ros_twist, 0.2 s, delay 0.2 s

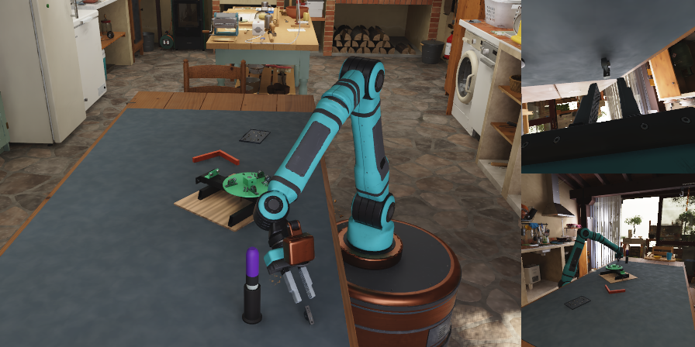R 337 777 56, -39 68 -62, -86 -50 0, 27. Base. Camera 379 1782 846, 6 -90 -43, -100 -7 1

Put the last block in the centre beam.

twist: {linear: {x: -0.022, y: 0.028, z: -0.064}, angular: {x: -0.05, y: -0.02, z: 0.04}}
gripper: {position: 0.023}
cmd_vel: {linear: {x: 0.000, y: 0.000}, angular: {z: 0.00}}
